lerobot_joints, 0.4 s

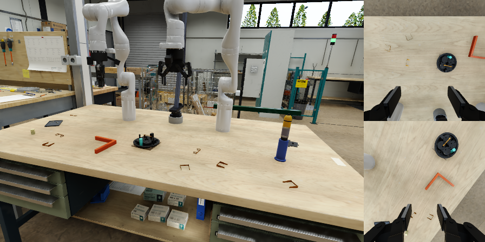R joints 8 10 -2 97 0 73 109, 424 -263 299, -1 0 -100, 87 50 -1, 50. L joints 8 20 -30 83 10 80 142, 444 121 318, 0 0 -100, 0 -100 0, 85. Camera 1278 377 410, -93 -24 -29, -26 96 3
{"right_j1.pos": 8.2, "right_j2.pos": 9.9, "right_j3.pos": -2.5, "right_j4.pos": 97.2, "right_j5.pos": 0.5, "right_j6.pos": 73.2, "right_j7.pos": 109.0, "right_grip.pos": 59, "left_j1.pos": 7.6, "left_j2.pos": 20.4, "left_j3.pos": -30.1, "left_j4.pos": 82.5, "left_j5.pos": 10.3, "left_j6.pos": 79.8, "left_j7.pos": 142.0, "left_grip.pos": 100}

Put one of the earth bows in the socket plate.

{"right_j1.pos": 6.4, "right_j2.pos": 13.2, "right_j3.pos": 1.2, "right_j4.pos": 98.5, "right_j5.pos": -0.1, "right_j6.pos": 68.3, "right_j7.pos": 97.3, "right_grip.pos": 59, "left_j1.pos": 7.7, "left_j2.pos": 20.5, "left_j3.pos": -30.1, "left_j4.pos": 82.5, "left_j5.pos": 10.3, "left_j6.pos": 79.8, "left_j7.pos": 142.0, "left_grip.pos": 100}
